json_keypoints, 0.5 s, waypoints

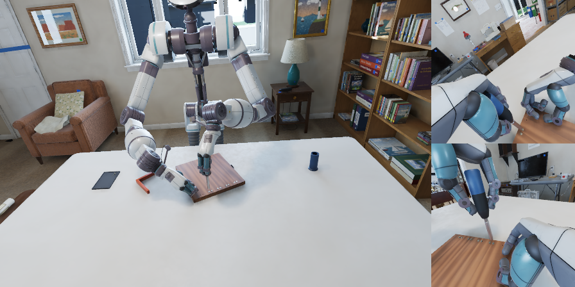R 672 5 31, -32 55 -77, 86 50 0, 0, tips 24 43 134, 27 73 135, 9 54 92. L 689 79 154, 0 -2 -100, -98 18 -1, 21, tips 22 -37 153, 34 -81 155, 10 -76 154. Base. Camera 1546 199 760, -87 -7 -49, -4 100 -9
{"right": {"points": [710.4, -61.9, 123.3, 663.1, -0.5, 31.2, 680.3, 9.5, 31.1], "thumb": [23.7, 43.4, 133.7], "index": [27.2, 73.2, 135.4], "middle": [9.0, 54.2, 92.4]}, "left": {"points": [689.0, 82.2, 273.9, 669.3, 83.0, 153.8, 709.5, 75.8, 154.1], "thumb": [22.0, -37.1, 153.1], "index": [33.6, -80.7, 154.5], "middle": [9.8, -75.9, 153.7]}, "base": [0.0, 0.0, 0.000]}

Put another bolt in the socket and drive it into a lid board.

{"right": {"points": [677.4, -147.6, 172.1, 635.6, -96.3, 71.5, 652.0, -84.9, 72.4], "thumb": [24.3, 43.4, 132.9], "index": [27.2, 73.3, 135.3], "middle": [9.0, 54.2, 92.5]}, "left": {"points": [571.9, 98.1, 290.6, 588.0, 72.2, 173.8, 612.7, 69.8, 180.6], "thumb": [26.1, -69.5, 140.9], "index": [30.0, -57.0, 146.7], "middle": [9.3, -68.0, 150.7]}}
